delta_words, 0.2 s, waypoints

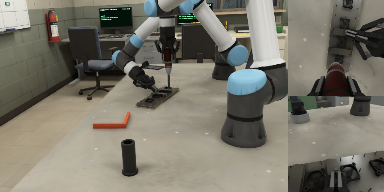R 28 413 1396, 66 50 -57, -65 0 -76, 2. L 110 262 1452, 1 100 1, -94 0 35, 36. Camera 463, -2 31 95, 100 5 0

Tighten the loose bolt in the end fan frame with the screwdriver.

R down 2 tipaway 0 close 1 L down 5 near 1 tipaway 0 close 10
